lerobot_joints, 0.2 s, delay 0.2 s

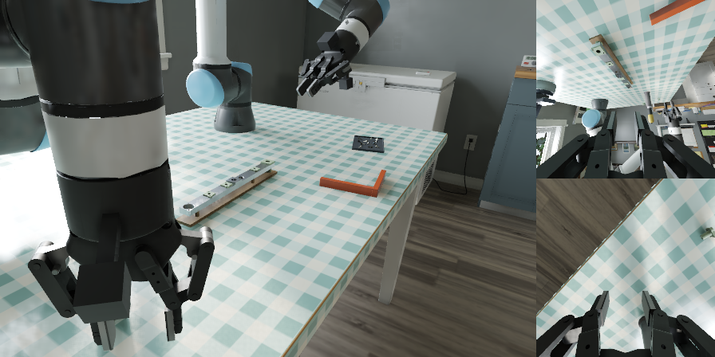R joints -16 17 108 125 90 28, 622 -439 102, 0 1 -100, -70 -72 -1, 46. L joints -8 1 116 90 44 -129, 472 168 220, -20 -76 -62, 95 -29 6, 25. Camera 843 -585 342, -49 78 -39, 84 54 3
{"right_j1.pos": -15.8, "right_j2.pos": 17.3, "right_j3.pos": 108.0, "right_j4.pos": 125.2, "right_j5.pos": 89.8, "right_j6.pos": 28.4, "right_grip.pos": 54, "left_j1.pos": -8.2, "left_j2.pos": 0.7, "left_j3.pos": 115.8, "left_j4.pos": 90.0, "left_j5.pos": 43.5, "left_j6.pos": -128.5, "left_grip.pos": 29}

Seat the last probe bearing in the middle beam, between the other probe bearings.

{"right_j1.pos": -25.5, "right_j2.pos": 18.3, "right_j3.pos": 106.3, "right_j4.pos": 124.5, "right_j5.pos": 90.0, "right_j6.pos": 11.6, "right_grip.pos": 53, "left_j1.pos": -8.2, "left_j2.pos": 0.8, "left_j3.pos": 115.8, "left_j4.pos": 90.0, "left_j5.pos": 43.6, "left_j6.pos": -128.5, "left_grip.pos": 29}
